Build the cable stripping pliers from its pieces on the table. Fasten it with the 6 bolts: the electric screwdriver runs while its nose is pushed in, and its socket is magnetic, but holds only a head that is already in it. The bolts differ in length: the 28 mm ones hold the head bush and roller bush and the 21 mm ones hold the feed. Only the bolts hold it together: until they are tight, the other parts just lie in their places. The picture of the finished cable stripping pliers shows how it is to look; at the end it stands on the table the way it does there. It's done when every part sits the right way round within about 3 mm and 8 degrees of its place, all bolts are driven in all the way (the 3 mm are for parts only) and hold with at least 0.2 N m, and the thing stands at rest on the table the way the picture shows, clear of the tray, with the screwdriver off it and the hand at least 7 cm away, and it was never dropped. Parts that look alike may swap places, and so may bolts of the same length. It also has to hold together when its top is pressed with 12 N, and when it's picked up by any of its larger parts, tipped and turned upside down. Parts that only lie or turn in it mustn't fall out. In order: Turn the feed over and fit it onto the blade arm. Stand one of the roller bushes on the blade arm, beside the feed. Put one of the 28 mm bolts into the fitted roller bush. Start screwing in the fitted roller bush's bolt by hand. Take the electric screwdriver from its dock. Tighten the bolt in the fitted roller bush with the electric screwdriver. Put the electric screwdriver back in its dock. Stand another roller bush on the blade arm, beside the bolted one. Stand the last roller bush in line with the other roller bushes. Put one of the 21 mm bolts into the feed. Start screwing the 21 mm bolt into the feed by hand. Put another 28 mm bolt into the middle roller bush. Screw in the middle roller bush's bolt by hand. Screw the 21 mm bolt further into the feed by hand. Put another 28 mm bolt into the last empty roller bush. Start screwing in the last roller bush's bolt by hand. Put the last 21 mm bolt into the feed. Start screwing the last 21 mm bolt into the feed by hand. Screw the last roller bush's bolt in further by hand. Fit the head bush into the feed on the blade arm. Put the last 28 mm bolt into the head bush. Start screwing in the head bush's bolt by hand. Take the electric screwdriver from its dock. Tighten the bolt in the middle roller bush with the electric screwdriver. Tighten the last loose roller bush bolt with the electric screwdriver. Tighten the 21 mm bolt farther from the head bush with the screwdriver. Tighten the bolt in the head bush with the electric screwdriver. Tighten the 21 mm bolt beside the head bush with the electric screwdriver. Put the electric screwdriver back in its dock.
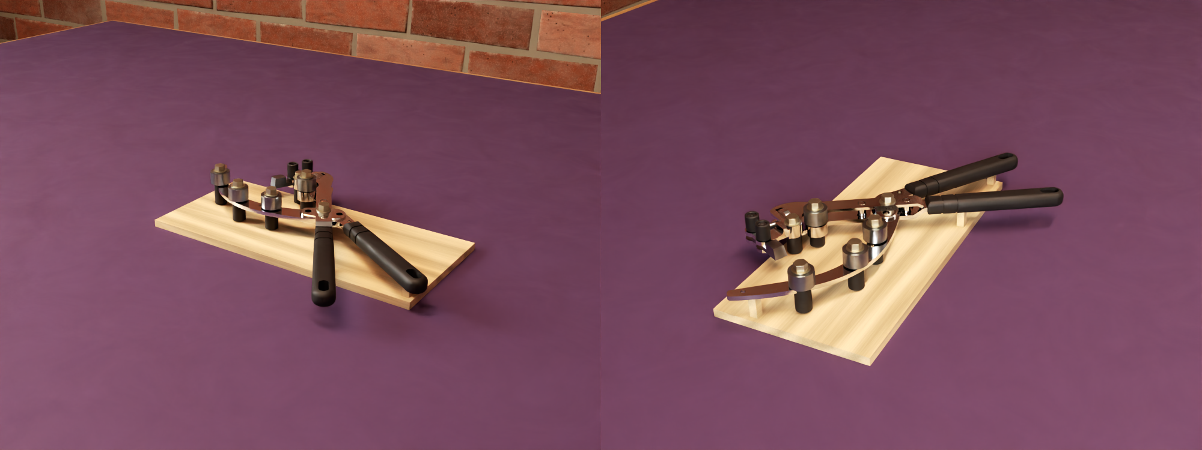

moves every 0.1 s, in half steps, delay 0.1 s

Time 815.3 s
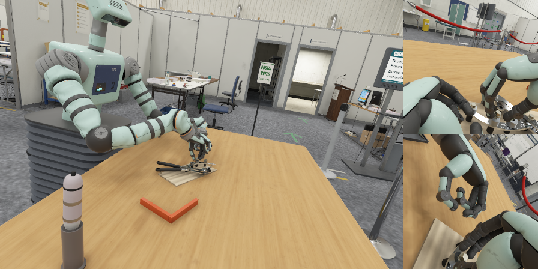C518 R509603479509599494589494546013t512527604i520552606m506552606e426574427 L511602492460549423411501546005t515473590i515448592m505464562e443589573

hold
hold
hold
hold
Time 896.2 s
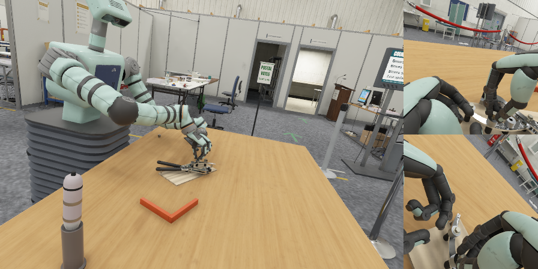C518 R510603480499600502592501462002t512532604i520546605m506546604e443550429 L511602492460549423411501546005t515473590i515448592m505464562e443589573

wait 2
Rt501504499
Rt501501500i499500500m500501501
Rt501497500i500504500m500504501
Rt501495500i500506500m500506501
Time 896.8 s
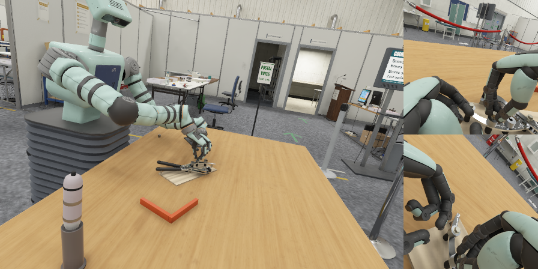C518 R510603480499600502592501461002t512532604i520547605m506546604e443550429 L511602492460549423411501546005t515473590i515448592m505464562e443589573

Rt501495500m500506501
Rm500504500
Rm500501500
hold
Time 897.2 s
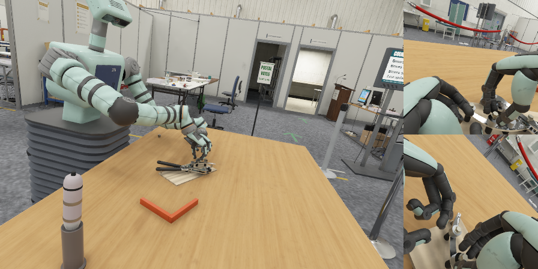C518 R510604480499600502592501461012t513527604i520552605m506552605e443550429 L512602492460549423411501546005t515473590i515448592m505464562e443589573

R497496500500496500500
R499496499500480500500
R499498499500458500500
R499498499500434500500
